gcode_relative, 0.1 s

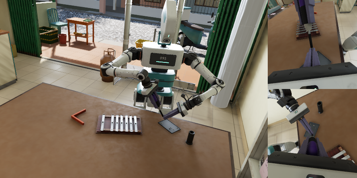R 452 -34 940, 0 51 -86, 75 -57 -33, 30. L 451 36 839, 0 -77 -63, -100 0 0, 2. Base. Camera 1704 -251 1703, -89 3 -46, -2 100 9

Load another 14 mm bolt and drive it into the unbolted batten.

T1 G91 G1 X0.5 Y0.1 Z0.4 A-0.3 B4.5 C-7.7 S20.8
T2 G91 G1 X0.0 Y0.0 Z0.0 A0.0 B0.0 C0.0 S4.3
